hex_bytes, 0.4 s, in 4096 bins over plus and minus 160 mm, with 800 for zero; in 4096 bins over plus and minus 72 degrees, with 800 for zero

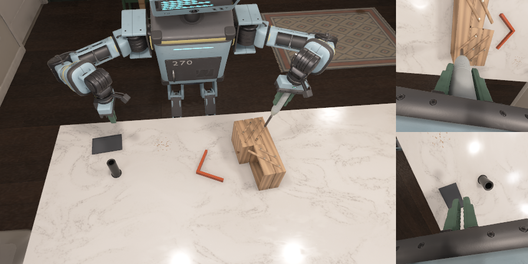R -354 883 726, 0 100 -1, 8 -1 -100, 7. L 327 837 772, -22 98 -2, -97 -22 -9, 32. Base. Camera 1166, -1 80 60, 100 1 0

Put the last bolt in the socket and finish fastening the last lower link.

800800800800800800EBB8027E884F800800800FD3800800800
